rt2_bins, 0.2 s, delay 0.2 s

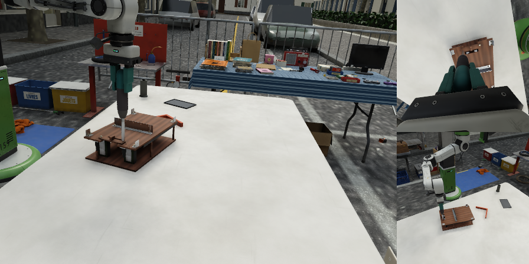R 723 -411 1022, 0 0 -100, -95 31 1, 32. Base. Camera 1051 -1332 1266, -9 93 -36, 99 13 7

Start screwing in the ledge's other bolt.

0 122 130 139 128 128 128 255 128 128 128
